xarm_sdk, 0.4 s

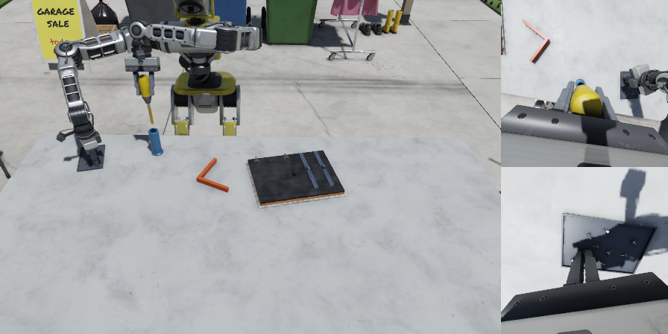R 445 -388 17, -1 0 -100, -83 -56 1, 5. L 383 -154 284, 37 0 -93, -1 -100 0, 37. Base. Camera 1570 227 978, -75 0 -66, -1 100 0
right.set_servo_cartesian([445.1, -388.3, 16.8, 179.7, 0.2, -56.2])
right.set_gripper_position(41)
left.set_servo_cartesian([383.0, -154.4, 283.9, -179.8, -21.9, -0.8])
left.set_gripper_position(290)
base.move(0.0, 0.0, 0.0)

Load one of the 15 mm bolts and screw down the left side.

right.set_servo_cartesian([448.1, -392.3, 15.6, 179.8, 0.1, -56.2])
right.set_gripper_position(59)
left.set_servo_cartesian([383.0, -154.3, 284.5, -179.8, -21.9, -0.7])
left.set_gripper_position(212)
